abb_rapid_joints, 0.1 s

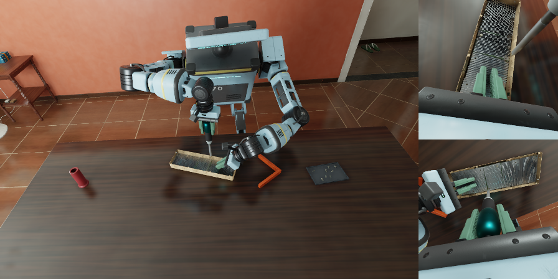R joints 146 26 -99 103 -70 87 90, 478 -82 201, 1 0 -100, -27 -96 -1, 34. L joints 92 17 -62 80 -86 73 -55, 532 -43 36, -19 -68 -71, -96 27 0, 9. Torso joints 324. Base. Camera 1240 -22 887, -72 -5 -69, 0 100 -8
T_ROB_R: MoveAbsJ [145.9,26.0,-99.2,102.7,-69.8,86.8,90.3], vmax, fine, tool0;
T_ROB_R: g_MoveTo 34.4;
T_ROB_L: MoveAbsJ [92.1,17.2,-62.0,80.0,-86.1,73.4,-55.5], vmax, fine, tool0;
T_ROB_L: g_MoveTo 9.5;
Set_torso [324.0];
Set_base [0.0,0.0,0.0];

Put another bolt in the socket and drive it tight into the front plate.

T_ROB_R: MoveAbsJ [145.6,26.5,-99.4,103.0,-70.2,86.6,90.0], vmax, fine, tool0;
T_ROB_R: g_MoveTo 19.7;
T_ROB_L: g_MoveTo 9.7;
